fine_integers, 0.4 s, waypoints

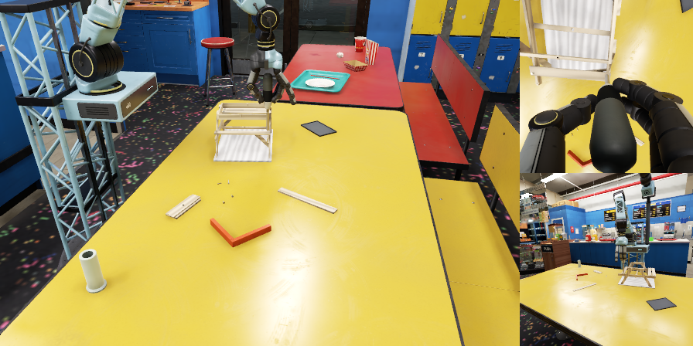R 652 75 248, 1 1 -100, 99 13 2, 25, tips 0 -22 175, 30 17 178, 0 26 178, -30 95 177. Base. Camera 826 -1326 729, -12 86 -49, 99 14 -1
65190,7464,24775,20664,23619,275,2484,0,-2214,17503,3034,1748,17787,0,2600,17773,-3034,9469,17652,0,0,0

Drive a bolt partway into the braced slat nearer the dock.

65494,7479,24849,16968,26434,354,985,0,165,16466,3034,-68,17071,0,323,16895,-3034,9436,17666,3,9,0
